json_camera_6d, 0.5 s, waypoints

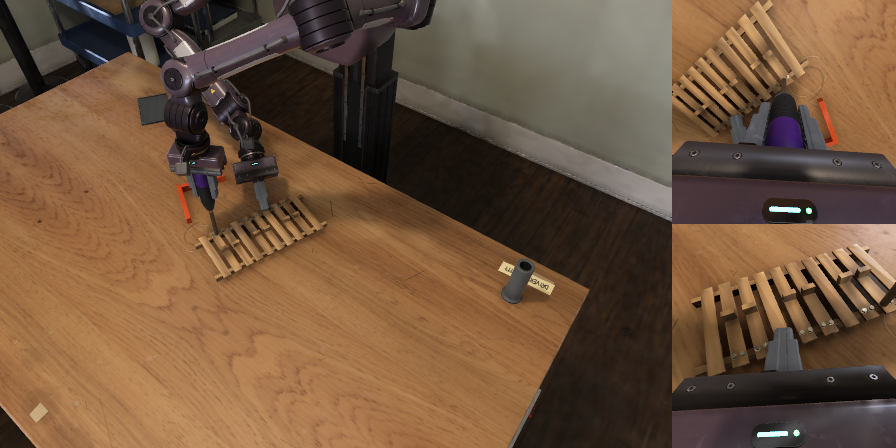R -186 -48 1290, 25 96 -10, -95 22 -21, 0. L -295 -73 1130, -1 67 74, -99 -10 7, 31. Base. Camera 964, 1 -66 -75
{"right": {"position": [-0.186, -0.048, 1.290], "rotation": [0.180, -0.146, -0.973, -0.952, 0.223, -0.209], "gripper": 0.000}, "left": {"position": [-0.295, -0.073, 1.130], "rotation": [-0.122, 0.736, -0.666, -0.992, -0.098, 0.074], "gripper": 0.031}, "base": [0.000, 0.000, 0.000]}

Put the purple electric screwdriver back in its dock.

{"right": {"position": [-0.186, -0.046, 1.294], "rotation": [0.183, -0.135, -0.974, -0.952, 0.223, -0.210], "gripper": 0.000}, "left": {"position": [-0.295, -0.079, 1.121], "rotation": [-0.123, 0.737, -0.664, -0.992, -0.099, 0.073], "gripper": 0.000}, "base": [0.000, 0.000, 0.000]}
